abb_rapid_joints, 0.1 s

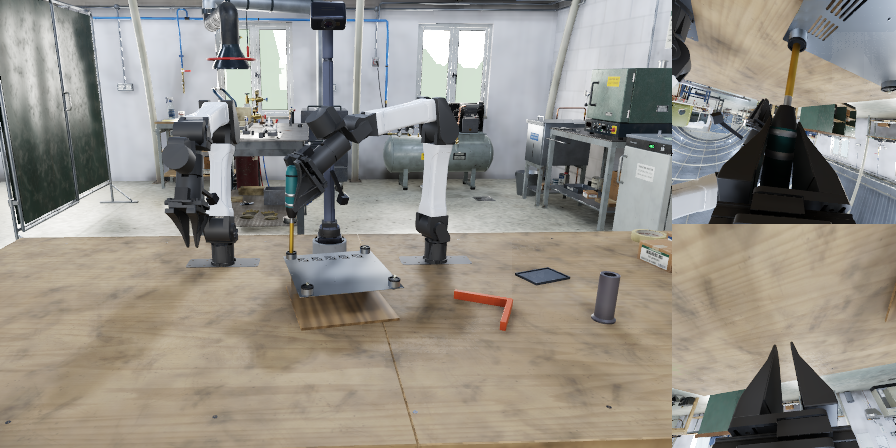R joints -5 -16 114 60 90 0, 306 -323 139, 37 -3 -93, 9 100 0, 18. L joints 64 -2 101 27 90 0, 250 -92 209, 35 -73 -59, 90 44 -1, 33. Camera 1451 -45 502, -96 4 -27, 4 100 0
T_ROB_R: MoveAbsJ [-5.4,-16.1,114.5,60.1,89.8,-0.2], vmax, fine, tool0;
T_ROB_R: g_MoveTo 17.8;
T_ROB_L: MoveAbsJ [64.0,-1.9,101.2,26.5,89.7,0.2], vmax, fine, tool0;
T_ROB_L: g_MoveTo 32.8;

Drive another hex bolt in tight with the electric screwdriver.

T_ROB_L: MoveAbsJ [64.0,-4.1,104.8,23.2,89.6,0.0], vmax, fine, tool0;
T_ROB_L: g_MoveTo 22.8;
